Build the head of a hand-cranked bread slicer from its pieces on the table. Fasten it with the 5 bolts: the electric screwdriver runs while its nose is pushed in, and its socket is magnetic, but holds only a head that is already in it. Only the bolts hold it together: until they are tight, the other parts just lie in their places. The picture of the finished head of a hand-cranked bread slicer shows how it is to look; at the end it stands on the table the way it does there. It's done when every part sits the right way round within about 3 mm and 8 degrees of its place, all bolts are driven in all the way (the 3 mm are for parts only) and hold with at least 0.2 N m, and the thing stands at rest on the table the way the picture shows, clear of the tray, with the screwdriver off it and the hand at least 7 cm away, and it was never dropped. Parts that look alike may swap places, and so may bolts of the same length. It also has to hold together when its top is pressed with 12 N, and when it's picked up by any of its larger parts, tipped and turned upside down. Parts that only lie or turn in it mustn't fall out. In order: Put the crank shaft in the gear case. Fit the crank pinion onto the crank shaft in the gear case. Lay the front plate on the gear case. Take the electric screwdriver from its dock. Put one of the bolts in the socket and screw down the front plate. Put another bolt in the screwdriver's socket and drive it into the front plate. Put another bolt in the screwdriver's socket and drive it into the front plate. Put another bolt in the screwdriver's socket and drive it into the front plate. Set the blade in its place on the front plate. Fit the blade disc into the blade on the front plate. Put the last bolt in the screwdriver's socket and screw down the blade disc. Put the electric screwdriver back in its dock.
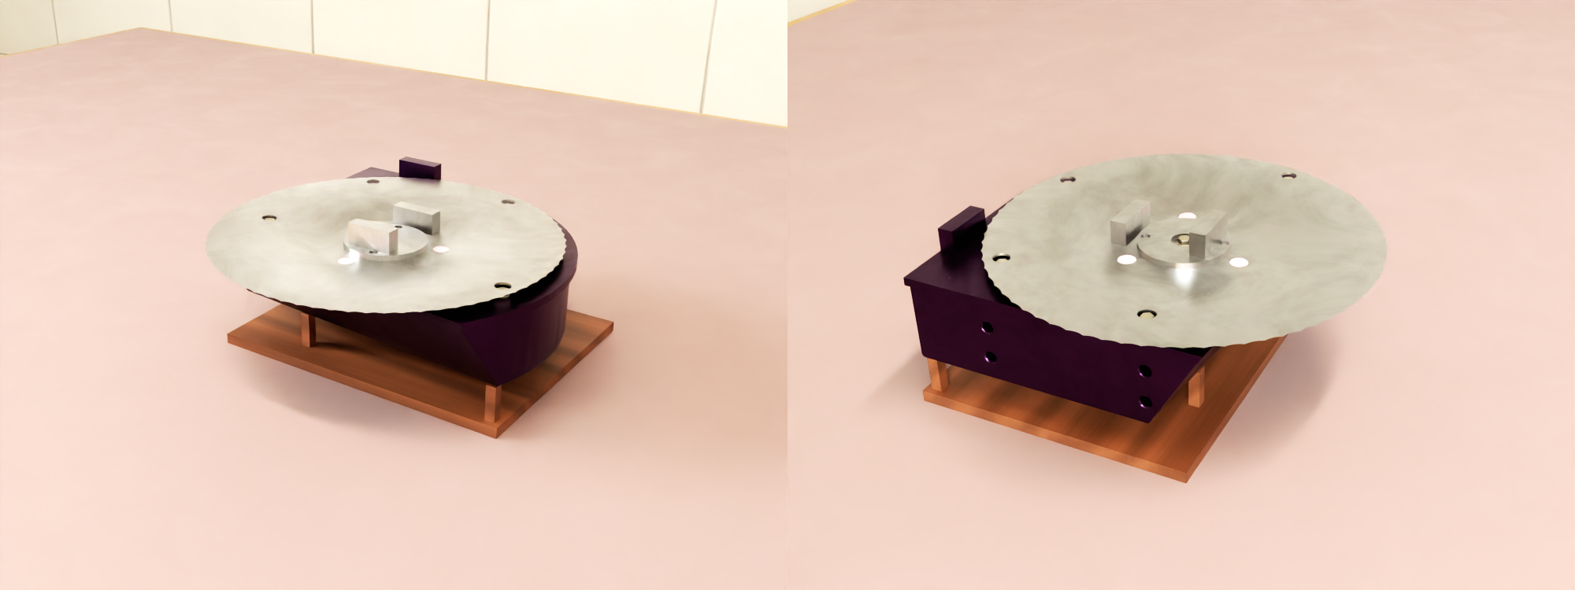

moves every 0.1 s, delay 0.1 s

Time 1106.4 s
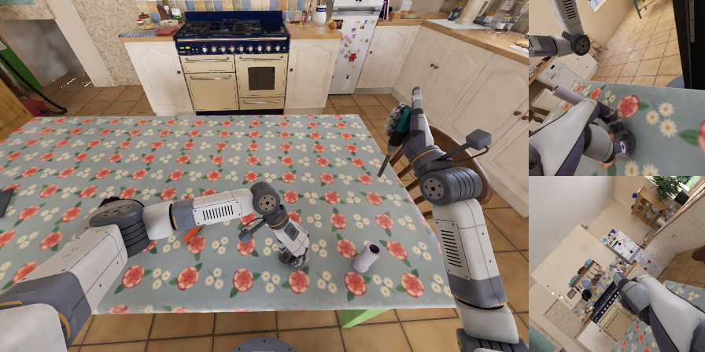C547 R573566367425491565566485574000t565595579i522548579m505545576r489542573l471543571e603623251 L519653311500600500418500558016t515469625i524437626m506438625r490460566l479461559e424601303

Lt501486496i499506498m500506498
Lt501488497i499506499m500506498r500500497l501500497
Lr500500497
Lr500500497l501500498
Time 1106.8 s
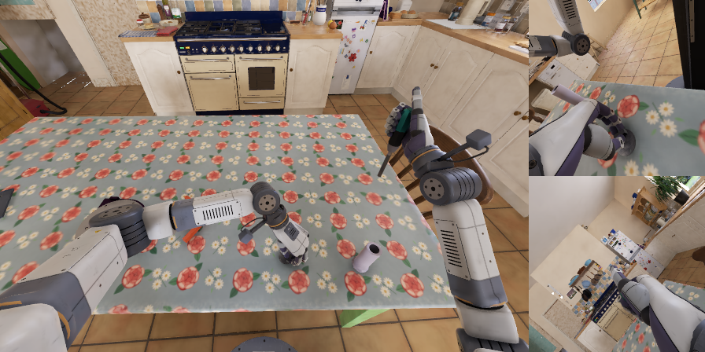C547 R573566367425491565566485574000t565595579i522548578m505545576r489542573l471543571e603623251 L519653311500600500418500558004t516461623i523441624m506441624r490460563l479461557e424601303

Lt501492497i500505498m499504498r500500497l500500498
Lt501491497r500500497l500500498
Li499505499l500500498
Lr500499497l500500498
Lm500504499l500499498
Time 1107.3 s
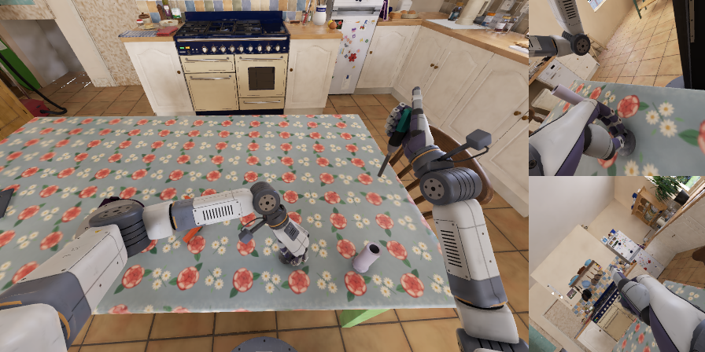C547 R573566367425491565566485574000t565595579i522548578m505545576r489542573l471543571e603623251 L519653311500600500418500558004t516460623i523442625m506442624r490460559l479461554e424601303

Lm500505499
Lr499499499l500499499
Lt501490497i500505498l500499499
Lr499499499
Lr500499499l500499499
Li499506498m500505498r500498499
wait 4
L500499500
L500495500
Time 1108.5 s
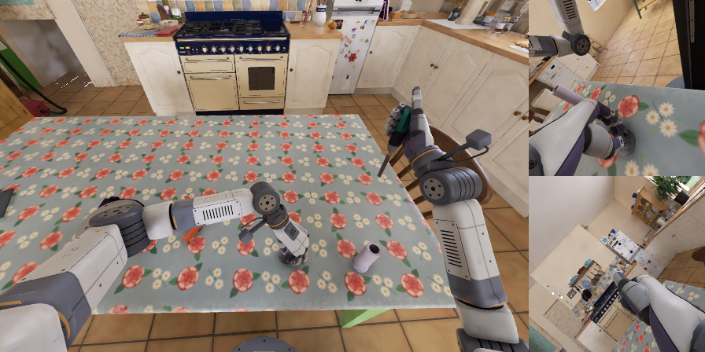C547 R573566367425491565566485574000t565595579i522548579m505545576r489542573l471543571e603623251 L519653311500600500418500558003t516461623i524442625m506442624r490457556l478458551e424600303

L501489500
L501481500
L500477499
L500479499
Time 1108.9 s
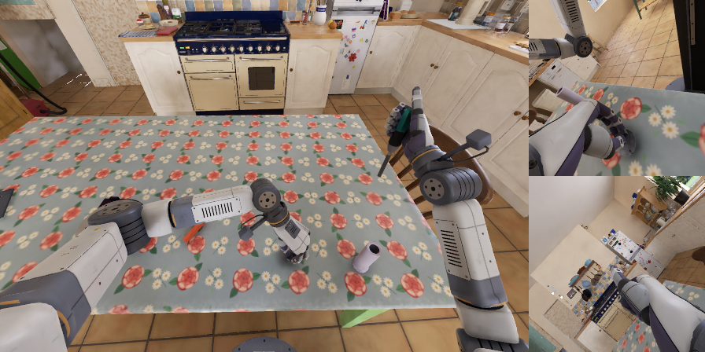C547 R573566367425491565566485574000t565595579i522548578m505545576r489542573l471543571e603623251 L519649311500600500418500558004t516461623i523442625m506442625r490457556l478458551e424599304

L501484499
L501491500
hold
hold
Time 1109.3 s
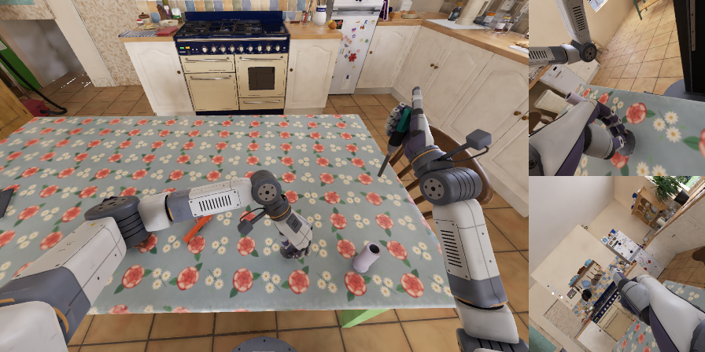C547 R573566367425491565566485574000t565595579i522548578m505545576r489542573l471543571e603623251 L519642311500600500418500558004t516461623i523442625m506442625r490457556l478458551e423596306

hold
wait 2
R500495500e500495499 L500496499e500492501
R500488500e500487499 L500488499t501489496e500485501
R500479499e500479499 L499480500e500478501
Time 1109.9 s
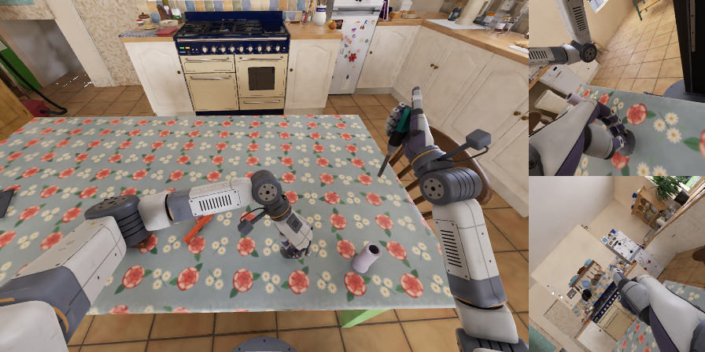C547 R573566367425491565566485574000t565595579i522548578m505545576r489542573l471543571e603624251 L519642311500600500418500558004t516461623i523442625m506442625r490457556l478458551e423597306

R499475499e501475499 L499476500e500475500
R499475499e501474499 L500475500e501475500
R500480500e500478499 L500479500e501479500
R500487500 L500487500
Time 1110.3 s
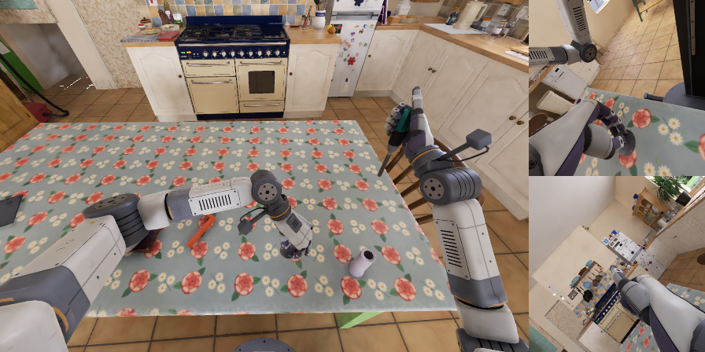C547 R573566367425491565566485574000t565595579i522548578m505545576r489542573l471543571e603624252 L519642311500600500418500558003t516461623i523442625m506442625r490457556l478458551e423597307

R500495500
hold
hold
hold
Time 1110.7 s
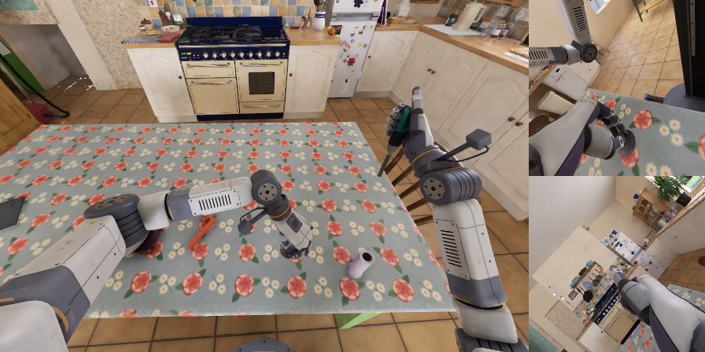C547 R573566367425491565566485574000t565595579i522548578m505545576r489542573l471543571e603623251 L519642311500600500418500558003t516461623i523442625m506442625r490457556l478458551e423596306

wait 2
B500501500
B500509500
B500524500
B499539500
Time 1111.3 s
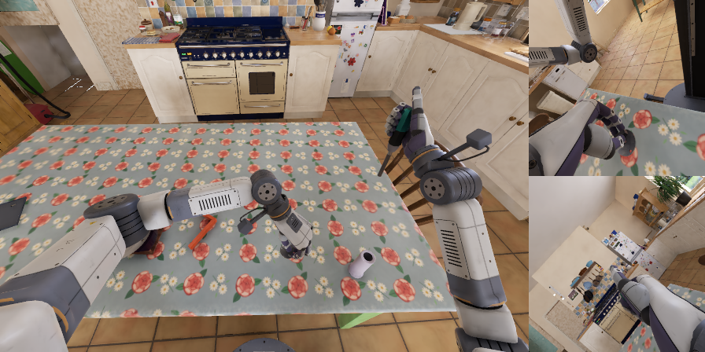C547 R572566367425490565566485574000t565595579i522548578m505545576r489542573l471543571e602623252 L519642311500600500418500558003t516461623i523442625m506442625r490457556l478458551e423596306

B499550500
B500556500
B499557500
B499553500
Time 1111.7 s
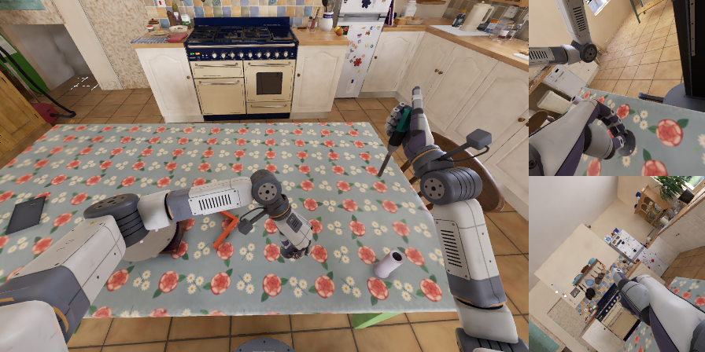C547 R573565367425491565566485574000t565595579i522548578m505545576r489542573l471543571e607623252 L520642311500600500418500558003t516461623i523442625m506442625r490457556l478458551e427596307

B499545499
B499532499
B500516500
hold
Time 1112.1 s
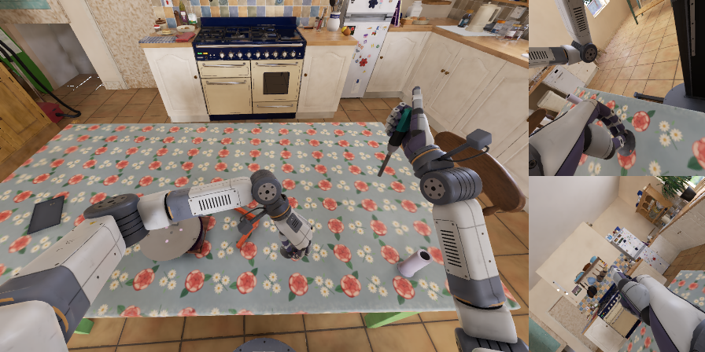C547 R573565367425491565566484574000t565595579i522548578m505545576r489542573l471543571e605623252 L520642311501600500418500558003t516461623i523442625m506442625r490457556l478458551e426596307

hold
L503500500500500501500
hold
hold
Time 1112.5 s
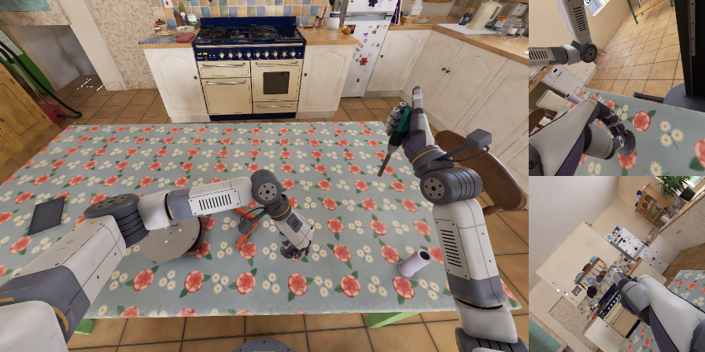C547 R573566367425490565566485574000t565595579i522548578m505545576r489542573l471543571e602623252 L519642311499600500418499558003t516461623i523442625m506442625r490457556l478458551e422596306

hold
hold
hold
hold
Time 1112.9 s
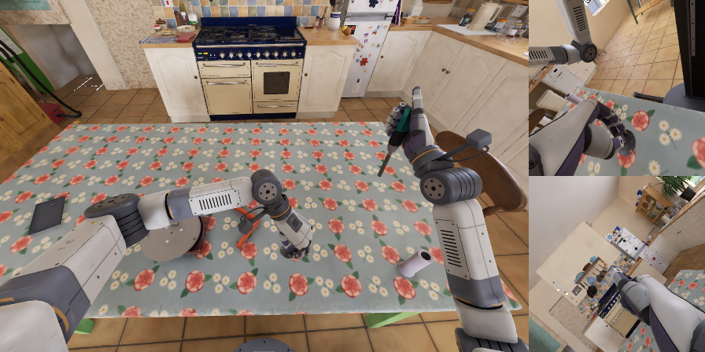C547 R573566367425491565566485574000t565595579i522548578m505545576r489542573l471543571e603623252 L519642311500600500418500558003t516461623i523442625m506442625r490457556l478458551e423595306

hold
hold
Le499496502
Le498482509
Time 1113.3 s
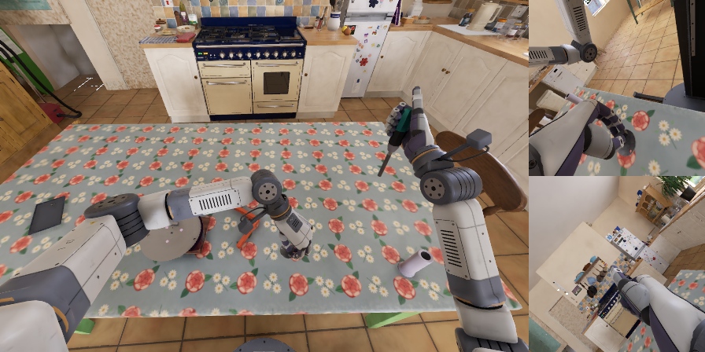C547 R573566367425491565566485574000t565595579i522548578m505545576r489542573l471543571e603623252 L519642311500600500418500558003t516461623i523442625m506442625r490457556l478458551e424595307

Le497467516
Le499460518
Le501459516
Le505459514
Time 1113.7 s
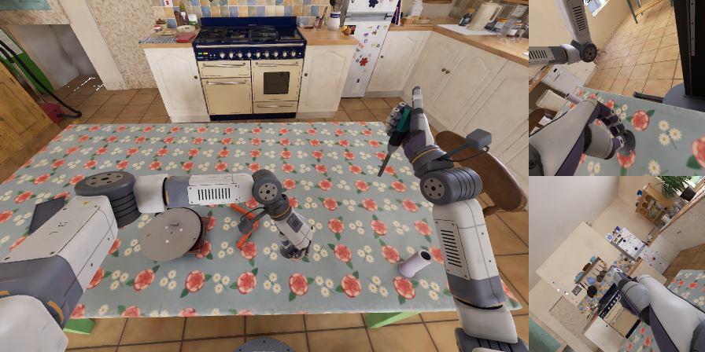C547 R573566367425491565566485574000t565595579i522548578m505545576r489542573l471543571e603623252 L519642311499600500418499558003t516461623i523442625m506442625r490457556l478458551e423584312

Le508459513
Le510460511
Le512462509
Re500499500 Le514463506
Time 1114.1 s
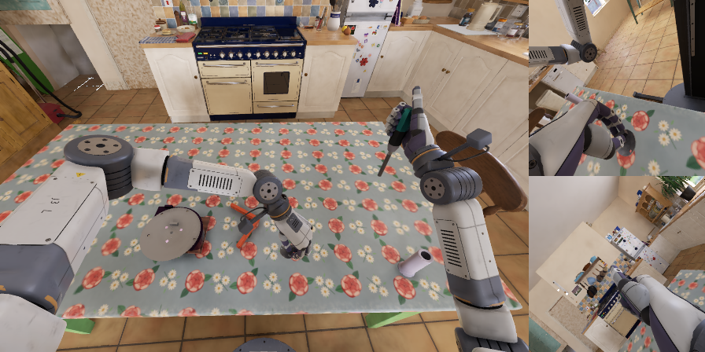C547 R573565367425491565566485574000t565595579i522548578m505545576r489542573l471543571e603623252 L519642311499600500418499558003t516461623i523442625m506442625r490457556l478458551e426566317

Le516466505
Le514474503
hold
hold
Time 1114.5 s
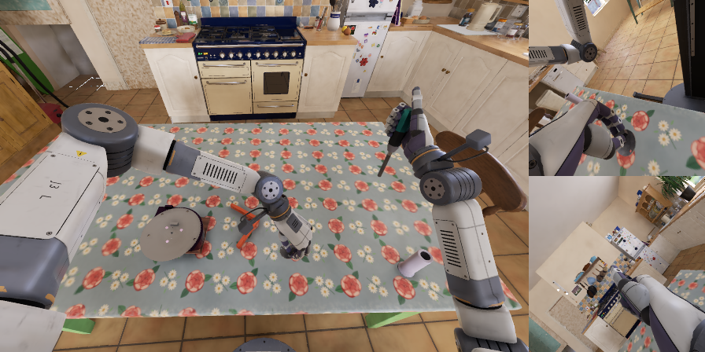C547 R573566367425491565566485574000t565595579i522548578m505545576r489542573l471543571e602624252 L519643311499600500418500557003t516461623i523442625m506442625r490457556l478458551e431554320

hold
hold
hold
hold
hold
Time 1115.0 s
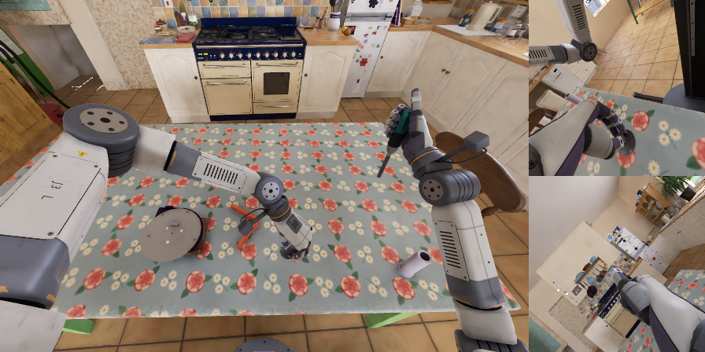C547 R573567367425491565566485574000t565595579i522548578m505545576r489542573l471543571e602624251 L519643311499600500418500558003t516461623i523442625m506442625r490457556l478458551e432553320

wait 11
L499500500
L490500501500503500500
L479500502500506500500
L466500505500510500500
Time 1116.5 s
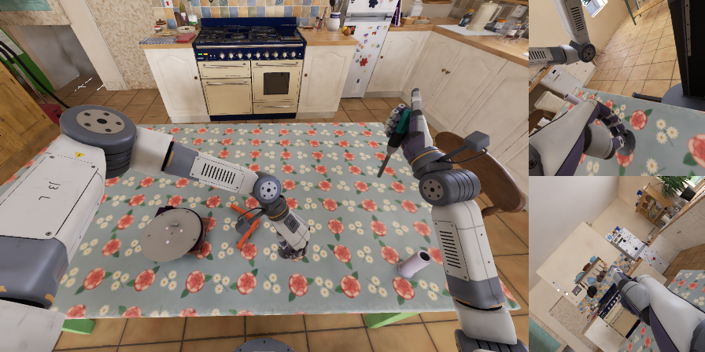C547 R573567367425491565566485574000t565595579i522548578m505545576r489542573l471543571e602624251 L516643311499600500420500560003t516461623i523442625m506442625r490457556l478458551e430554319

L457500507500513500500e469504493
Re500500500 L452500507499514500500
L450499507499514500500
L451498508500514500500
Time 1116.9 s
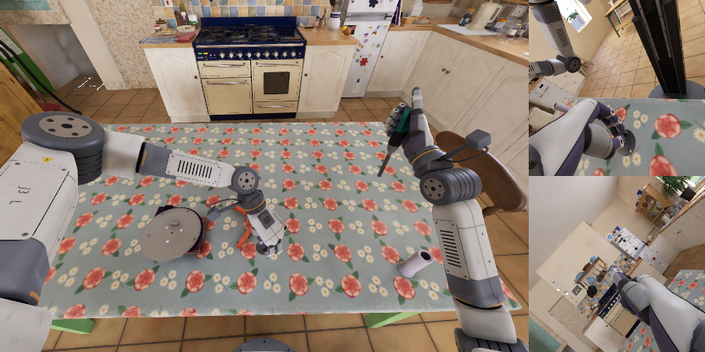C547 R573566367425491565566485574000t565595579i522548578m505545576r489542573l471543571e603624251 L499643314500600500432500573003t516461623i523442625m506442625r490457556l478458551e418556316

L451500508500515501500e474499489
Re500500500 L451499509500515501500
L450499510500515501500e479495490
L452499510500514501500m500506497
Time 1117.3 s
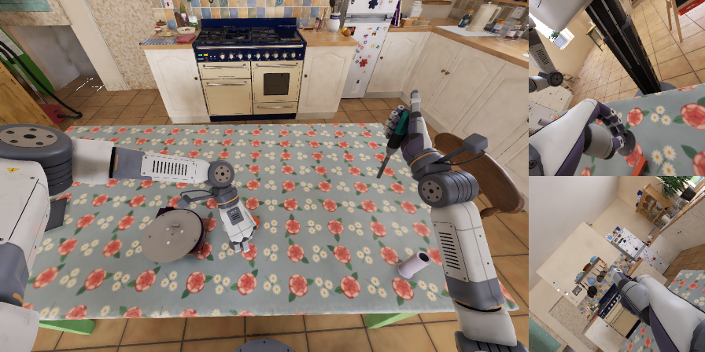C547 R573567367425491565566485574000t565595579i522548578m505545576r489542573l471543571e602623251 L478644317500600500449500586003t516461623i523442625m506442625r490457556l478458551e406556311

L454496511500514501500
L453497510500515501500e484495490
L451498509500515501500
L450498509500515501500m499505498e485493490
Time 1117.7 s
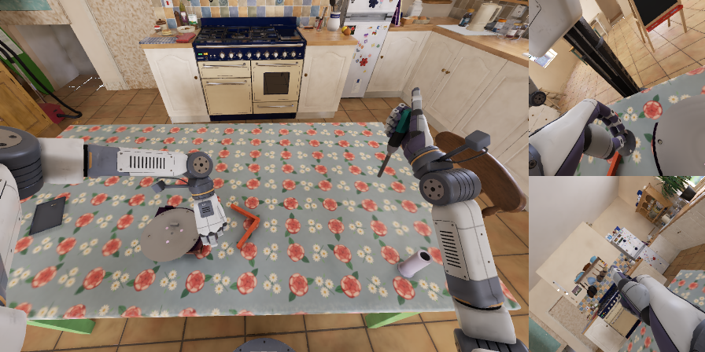C547 R573567367425491565566485574000t565595579i522548578m505545576r489542573l471543571e602624251 L457642322500600500469500595003t516461623i523442625m507442624r490457556l478458551e397554307

L450499509500514501500
L450499509500514501500
L452501507500515501500e488497490
L456503508500514501500e489503491
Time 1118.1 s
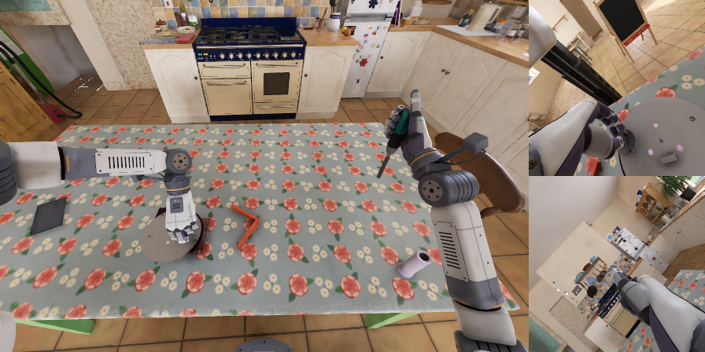C547 R573567367425491565566485574000t565595579i522548578m505545576r489542573l471543571e602624251 L436642325500600500489500599003t516461623i523442625m506442624r490457556l478458551e390554301

Re501501501 L463506509500512501500
L478511507500507501500e497510497
Re501498499 L492514503
L499511499
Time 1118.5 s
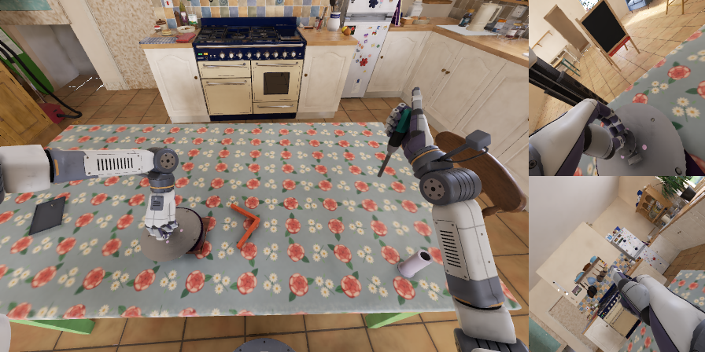C547 R573566367425491565566485574000t565595579i522548578m505545576r489542573l471543571e602623252 L424645328500600499503501600003t516461623i523442625m506442624r490457556l478458551e387554299

L501503500
hold
hold
hold
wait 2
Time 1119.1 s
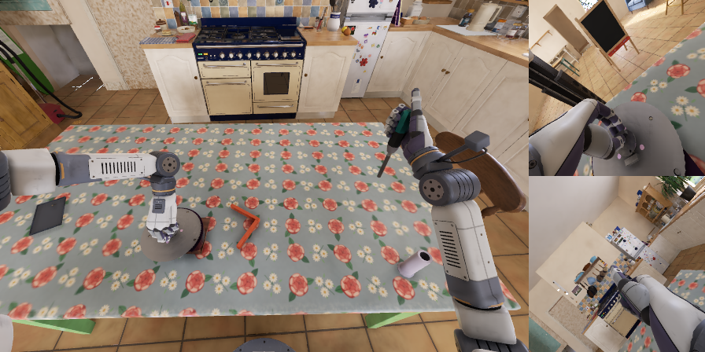C547 R573567367425491565566485574000t565595579i522548578m505545576r489542573l471543571e602624251 L424647328499600500503500600003t516461623i523442625m506442624r490457556l478458551e388556299

hold
hold
hold
hold
hold
hold
hold
hold
hold
hold
hold
hold
hold
hold
hold
hold
hold
hold
hold
Lm500505498
hold
hold
hold
hold
hold
hold
hold
hold
hold
hold
hold
hold
hold
hold
hold
hold
hold
Li499506498
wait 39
Li498507498
hold
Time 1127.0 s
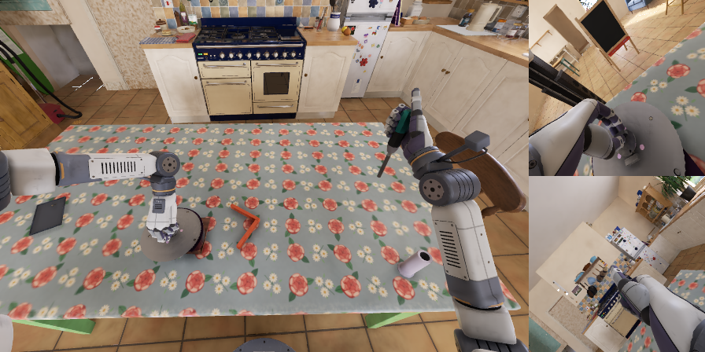C547 R573567367425491565566485574000t565595579i522548578m505545576r489542573l471543571e602624251 L424647328499600500503500600003t516461623i523442625m506442625r490457556l478458551e388556299

hold
Li499506498
hold
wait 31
Lt500490497
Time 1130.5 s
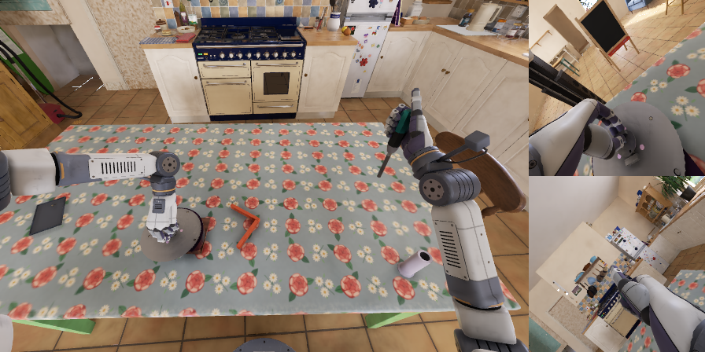C547 R573567367425491565566485574000t565595579i522548578m505545576r489542573l471543571e602624251 L424647328499600500503500600003t515461623i523442625m506442624r490457556l478458551e388556299

hold
hold
Lt501489496i500507498
Lm500506498
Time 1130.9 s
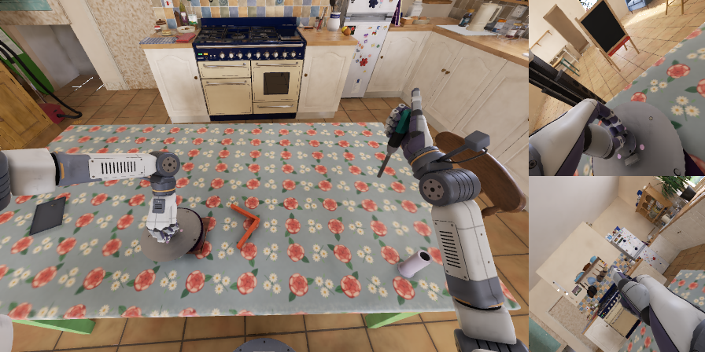C547 R573567367425491565566485574000t565595579i522548578m505545576r489542573l471543571e602624251 L424647328499600500503500600003t515461624i523443625m506442625r490457556l478458551e388556299

hold
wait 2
Lt501488496
hold
hold
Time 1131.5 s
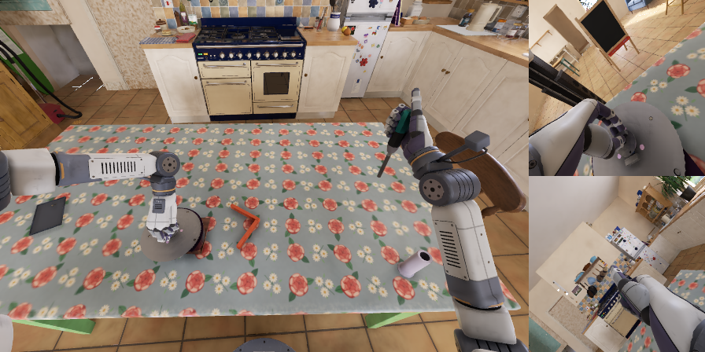C547 R573567367425491565566485574000t565595579i522548578m505545576r489542573l471543571e602624251 L424647328499600500503500600003t515461624i524443625m506442625r490457556l478458551e388556299

hold
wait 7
L500500500499500499500
L500501500496501498500t502488495i498507497
L500502500494501498500
